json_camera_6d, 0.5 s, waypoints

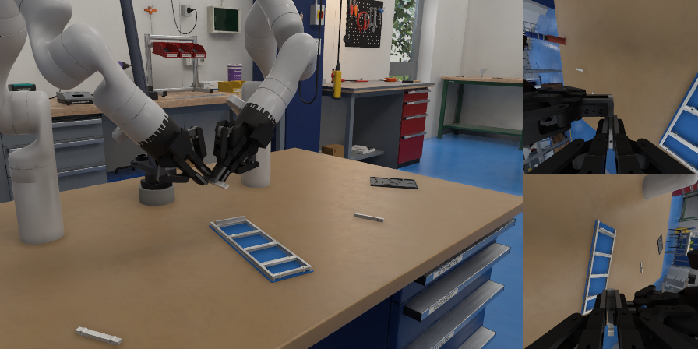R -121 -3 852, 52 56 64, 53 -80 27, 9. L -80 -3 853, -53 81 -27, 52 56 65, 4. Camera 408, 1 -96 -26
{"right": {"position": [-0.121, -0.003, 0.852], "rotation": [-0.670, -0.201, 0.714, 0.531, -0.802, 0.272], "gripper": 0.009}, "left": {"position": [-0.080, -0.003, 0.853], "rotation": [-0.670, -0.202, 0.714, 0.521, 0.558, 0.646], "gripper": 0.004}}

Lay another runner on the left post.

{"right": {"position": [-0.122, -0.005, 0.850], "rotation": [-0.675, -0.198, 0.711, 0.531, -0.799, 0.282], "gripper": 0.026}, "left": {"position": [-0.079, -0.004, 0.853], "rotation": [-0.670, -0.201, 0.714, 0.517, 0.564, 0.644], "gripper": 0.000}}
